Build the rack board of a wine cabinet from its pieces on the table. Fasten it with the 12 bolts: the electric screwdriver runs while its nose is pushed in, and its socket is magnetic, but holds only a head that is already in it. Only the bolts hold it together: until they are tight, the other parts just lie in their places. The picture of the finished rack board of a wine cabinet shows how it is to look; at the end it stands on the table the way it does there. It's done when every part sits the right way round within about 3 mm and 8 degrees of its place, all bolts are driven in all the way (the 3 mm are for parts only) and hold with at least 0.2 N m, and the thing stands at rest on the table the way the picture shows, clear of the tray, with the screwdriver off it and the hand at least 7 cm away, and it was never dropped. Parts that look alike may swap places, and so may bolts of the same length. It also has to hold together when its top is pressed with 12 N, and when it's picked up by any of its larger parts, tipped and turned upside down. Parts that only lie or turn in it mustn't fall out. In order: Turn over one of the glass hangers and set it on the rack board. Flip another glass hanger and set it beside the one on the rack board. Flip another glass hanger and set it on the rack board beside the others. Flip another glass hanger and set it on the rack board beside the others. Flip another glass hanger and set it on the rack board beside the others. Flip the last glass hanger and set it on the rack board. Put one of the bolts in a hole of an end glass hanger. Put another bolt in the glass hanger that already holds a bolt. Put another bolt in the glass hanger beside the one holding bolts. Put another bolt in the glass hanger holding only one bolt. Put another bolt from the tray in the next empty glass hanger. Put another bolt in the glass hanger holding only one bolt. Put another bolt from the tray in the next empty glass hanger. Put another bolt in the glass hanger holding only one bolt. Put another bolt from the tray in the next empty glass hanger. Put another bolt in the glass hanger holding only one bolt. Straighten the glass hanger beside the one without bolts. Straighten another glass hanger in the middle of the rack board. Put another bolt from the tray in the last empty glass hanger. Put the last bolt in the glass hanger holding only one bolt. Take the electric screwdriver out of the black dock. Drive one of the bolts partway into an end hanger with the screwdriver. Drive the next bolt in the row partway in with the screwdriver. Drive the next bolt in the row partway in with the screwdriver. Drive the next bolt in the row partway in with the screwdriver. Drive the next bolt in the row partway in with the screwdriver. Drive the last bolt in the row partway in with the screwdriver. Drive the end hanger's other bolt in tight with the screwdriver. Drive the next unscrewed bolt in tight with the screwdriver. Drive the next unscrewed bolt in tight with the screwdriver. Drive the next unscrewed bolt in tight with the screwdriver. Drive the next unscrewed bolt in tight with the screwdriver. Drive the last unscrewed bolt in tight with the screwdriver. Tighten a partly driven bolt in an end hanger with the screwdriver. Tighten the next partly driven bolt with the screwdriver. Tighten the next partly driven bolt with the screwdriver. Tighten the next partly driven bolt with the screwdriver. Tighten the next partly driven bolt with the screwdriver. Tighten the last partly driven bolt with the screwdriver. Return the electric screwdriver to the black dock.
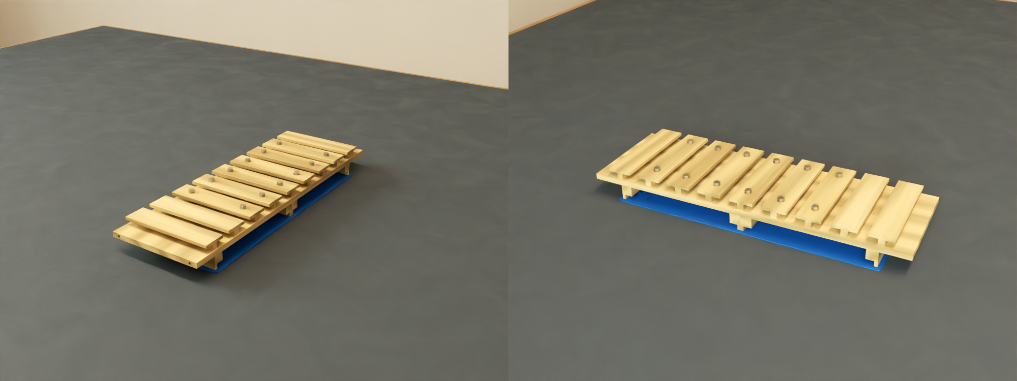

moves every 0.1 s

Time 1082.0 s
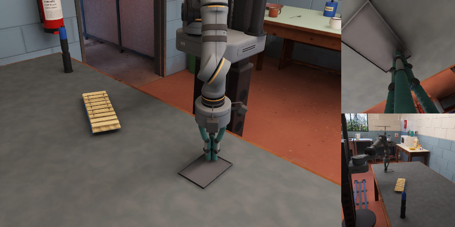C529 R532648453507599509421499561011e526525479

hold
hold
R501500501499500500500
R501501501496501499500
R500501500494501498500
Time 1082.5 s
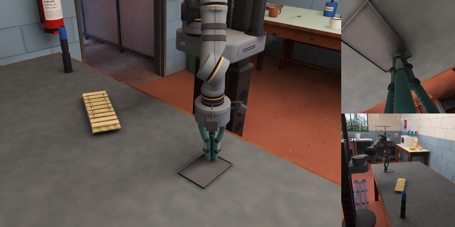C529 R532648453508600506421503562010e526524479

R500501500493501498500
R500501500492501498500
R501501500492500498500
R500501501494500498500
R499502501497500499500
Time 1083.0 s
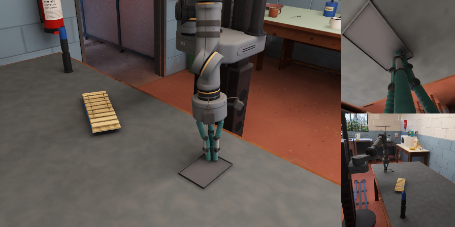C529 R532648453511599492422514561010e523521483

hold
hold
hold
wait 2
R499501500
hold
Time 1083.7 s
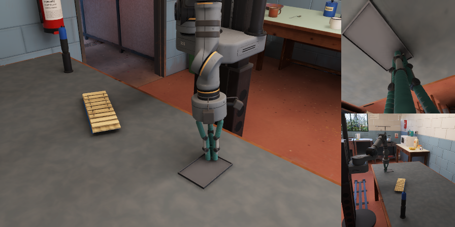C529 R532648453511599492422514561010e522521483

R500501500
hold
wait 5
R500501500500500500490
hold
hold
